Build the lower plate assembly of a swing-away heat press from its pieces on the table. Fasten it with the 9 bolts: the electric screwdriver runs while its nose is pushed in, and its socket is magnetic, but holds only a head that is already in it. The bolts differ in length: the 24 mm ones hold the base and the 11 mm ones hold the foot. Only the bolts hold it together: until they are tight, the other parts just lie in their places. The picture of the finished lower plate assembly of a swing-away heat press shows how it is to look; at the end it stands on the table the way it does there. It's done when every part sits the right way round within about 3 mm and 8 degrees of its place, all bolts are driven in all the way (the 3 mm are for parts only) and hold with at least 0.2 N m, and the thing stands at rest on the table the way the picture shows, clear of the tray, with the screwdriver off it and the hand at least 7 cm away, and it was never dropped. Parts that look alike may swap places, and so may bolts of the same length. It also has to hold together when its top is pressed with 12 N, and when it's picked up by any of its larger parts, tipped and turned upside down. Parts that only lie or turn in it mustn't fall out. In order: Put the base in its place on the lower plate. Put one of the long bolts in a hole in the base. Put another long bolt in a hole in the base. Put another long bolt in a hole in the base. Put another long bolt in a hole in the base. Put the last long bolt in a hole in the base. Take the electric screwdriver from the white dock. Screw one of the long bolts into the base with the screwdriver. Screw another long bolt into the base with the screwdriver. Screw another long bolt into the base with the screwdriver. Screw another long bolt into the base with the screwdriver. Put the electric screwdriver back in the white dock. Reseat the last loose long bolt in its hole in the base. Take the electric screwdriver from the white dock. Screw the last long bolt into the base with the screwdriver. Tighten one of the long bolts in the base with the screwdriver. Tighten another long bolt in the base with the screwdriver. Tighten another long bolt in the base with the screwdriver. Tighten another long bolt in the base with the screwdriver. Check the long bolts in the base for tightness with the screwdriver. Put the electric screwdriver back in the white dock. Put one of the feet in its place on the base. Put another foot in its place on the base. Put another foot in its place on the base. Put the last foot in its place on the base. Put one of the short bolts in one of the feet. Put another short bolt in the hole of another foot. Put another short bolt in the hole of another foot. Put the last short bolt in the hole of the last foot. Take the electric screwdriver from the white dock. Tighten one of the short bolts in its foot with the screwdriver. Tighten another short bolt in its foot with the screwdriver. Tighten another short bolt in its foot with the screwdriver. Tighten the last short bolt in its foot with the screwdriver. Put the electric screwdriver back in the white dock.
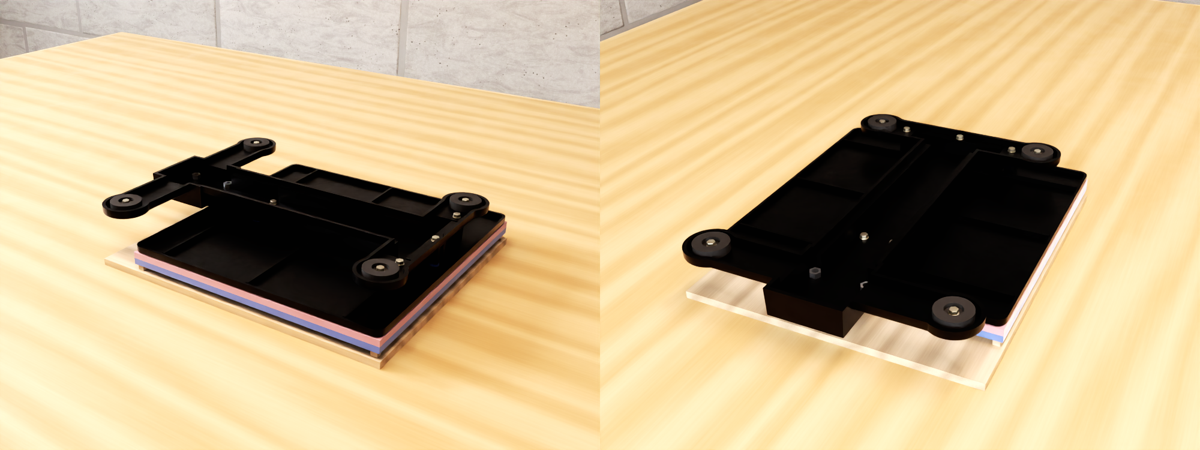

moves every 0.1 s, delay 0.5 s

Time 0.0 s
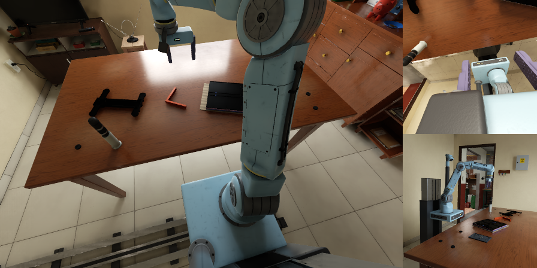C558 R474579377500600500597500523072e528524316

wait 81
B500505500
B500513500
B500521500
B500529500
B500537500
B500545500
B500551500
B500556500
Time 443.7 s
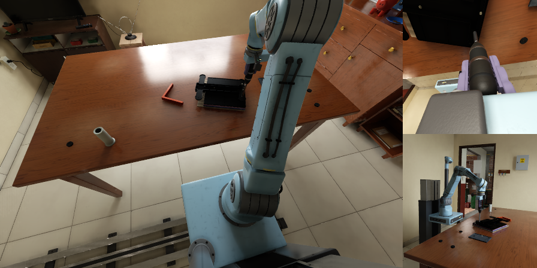C558 R553611404499600501597501523032e543530328

hold
R500501500
hold
hold
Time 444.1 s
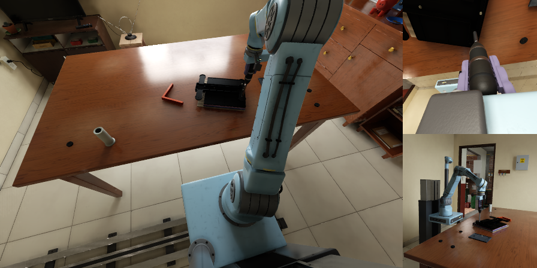C558 R553611404499600501597501523032e543530328

hold
hold
hold
hold
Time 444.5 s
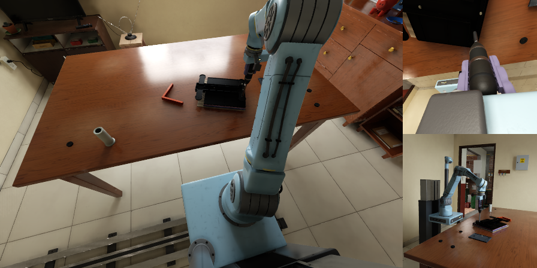C558 R553611404499600501597500523032e543530328

hold
hold
hold
hold
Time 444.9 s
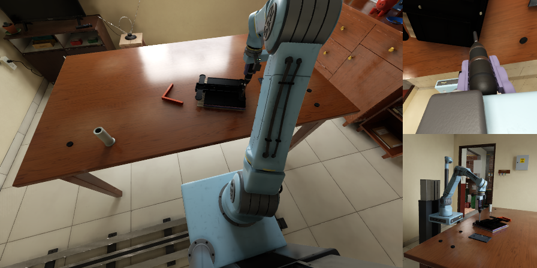C558 R553611404499600501597500523032e543530328

hold
hold
hold
hold
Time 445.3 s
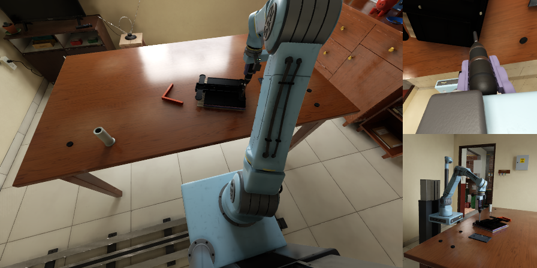C558 R553611404499600501597500523032e543530328

hold
hold
hold
hold
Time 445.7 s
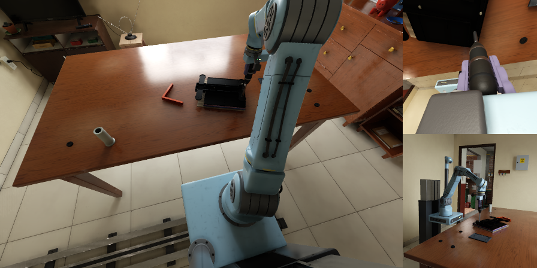C558 R553611404499600501597500523032e543530328

hold
hold
hold
hold
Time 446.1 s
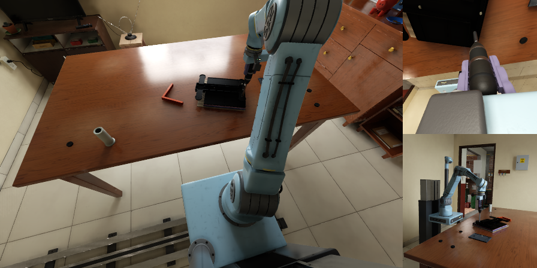C558 R553611404499600501597500523032e543530328

R500502500
R500504500
R500505500
R501506500
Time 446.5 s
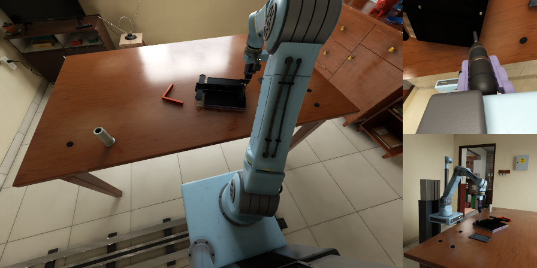C558 R553611404499600501597500523032e543530328

R501506500
hold
hold
R500505500
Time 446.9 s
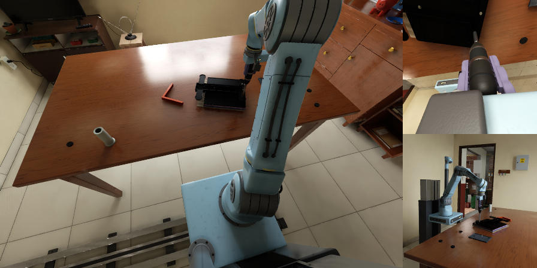C557 R553612404500600501597500523032e543531329

hold
hold
R501503500
R501500500
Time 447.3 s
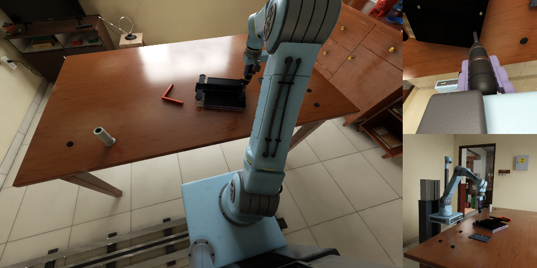C557 R553612404499600501597500523032e543531329

R501498500
hold
R500501500
hold
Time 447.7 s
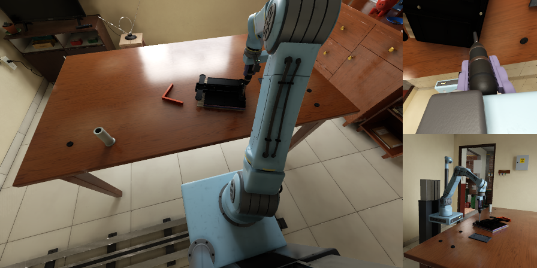C557 R553612404500600501597500523032e543531329

hold
hold
hold
hold
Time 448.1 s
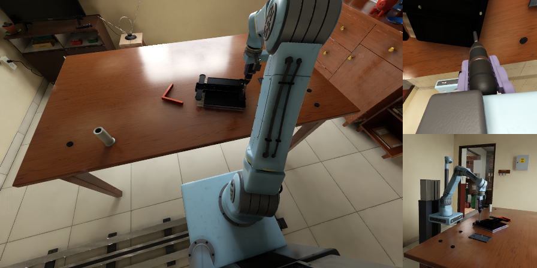C558 R553611404499600501597500523032e543530328

hold
hold
hold
hold
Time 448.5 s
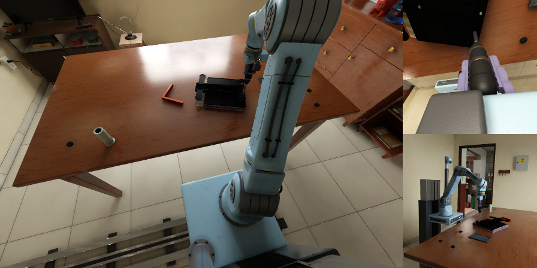C558 R553611404500600501597500523032e543530328

hold
hold
hold
hold
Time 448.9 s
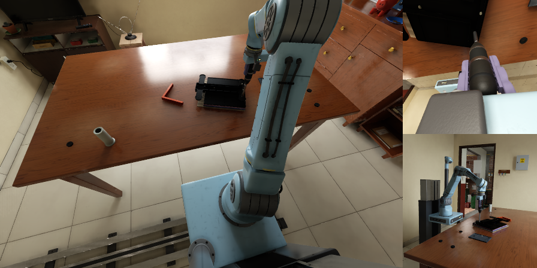C558 R553611404500600501597500523032e543530328

hold
hold
hold
hold
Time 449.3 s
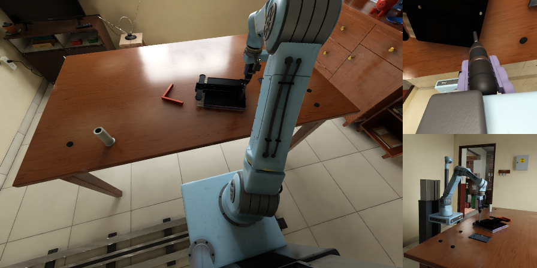C558 R553611404500600501597500523032e543530328

hold
hold
hold
hold
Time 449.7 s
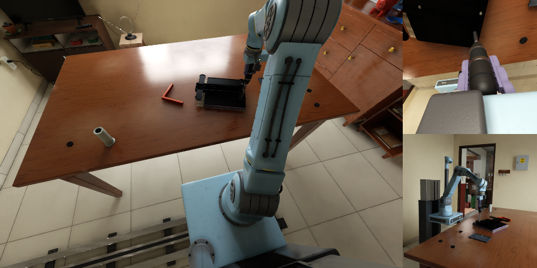C558 R553611404500600501597500523032e543530328

hold
hold
hold
hold
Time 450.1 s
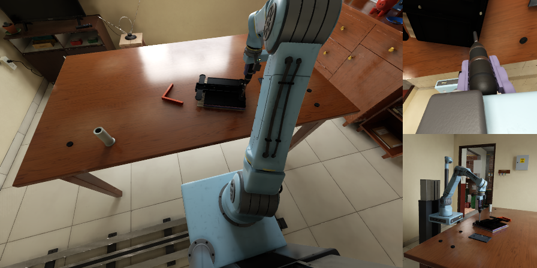C558 R553611404500600501597500523032e543530328

hold
hold
hold
hold
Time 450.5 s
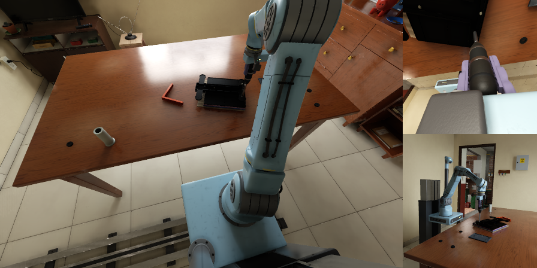C558 R553611404500600501597500523032e543530328

hold
hold
hold
hold
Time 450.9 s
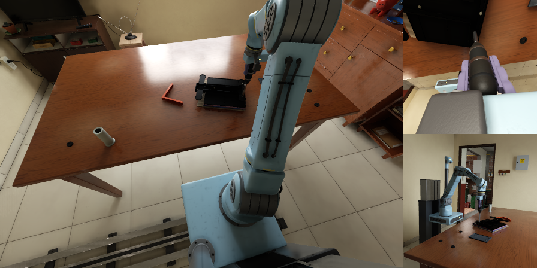C558 R553611404500600501597500523032e543530328

hold
hold
hold
hold
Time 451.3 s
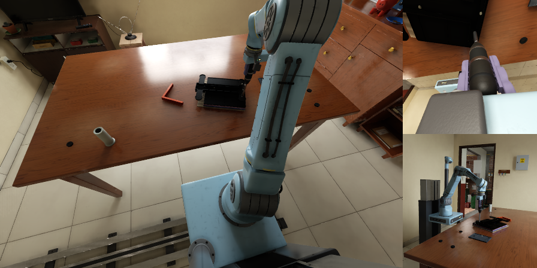C558 R553611404500600501597500523032e543530328

hold
hold
hold
hold
